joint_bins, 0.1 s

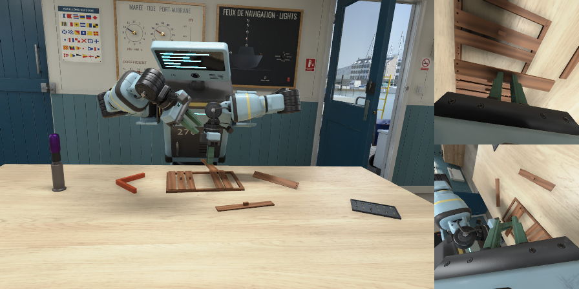R joints 129 19 -75 60 133 -90 -2, 575 -19 1033, -33 68 -66, 64 -36 -68, 24. L joints 137 24 -99 121 93 -79 15, 408 44 862, 10 -5 -99, 99 14 9, 17. Torso joints 309. Base. Camera 1498 -50 1194, -97 11 -23, 10 99 4

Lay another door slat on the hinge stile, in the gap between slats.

128 128 128 128 128 128 128 55 125 126 125 130 125 129 129 0 128 128 128 128
